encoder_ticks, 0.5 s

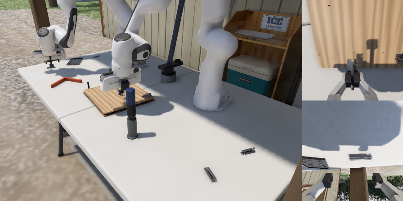R joints -14 29 -16 126 -53 33 -51, 507 -669 61, -20 -52 -83, 94 -35 -1, 72. L joints 26 10 8 149 32 18 -91, 434 115 98, -2 -21 -98, -100 10 0, 5. Camera 946 966 587, -56 -67 -48, -77 64 0
1894,2378,1867,3482,1450,2425,1470,72,2345,2163,2137,3743,2407,2254,1007,5

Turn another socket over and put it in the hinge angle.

1876,2411,1850,3439,1416,2396,1443,72,2345,2163,2137,3743,2406,2255,1008,0
